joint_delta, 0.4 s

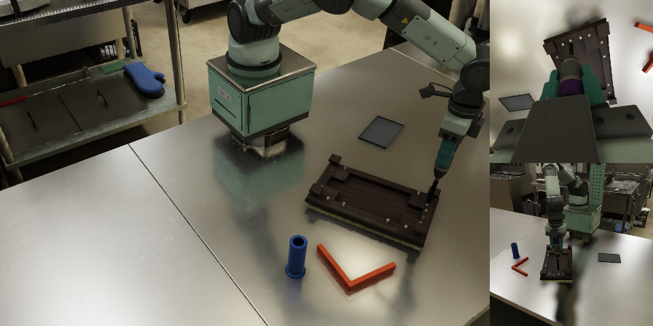R joints 7 54 38 77 -35 62 17, 563 116 219, -1 -1 -100, 33 -94 0, 33. Camera 972 -709 882, -63 42 -65, 56 83 0

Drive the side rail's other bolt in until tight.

R519517501469507514463467
